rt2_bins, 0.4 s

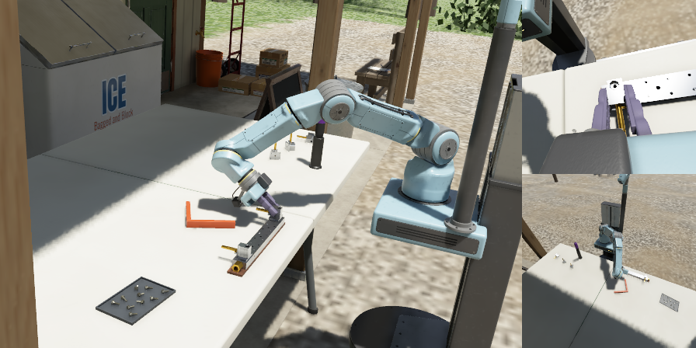R 427 390 52, -79 -1 -62, -1 100 0, 19. Base. Camera -8 1811 720, 30 -88 -36, -93 -35 9

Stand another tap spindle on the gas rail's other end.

0 126 129 125 128 128 126 255 128 128 128
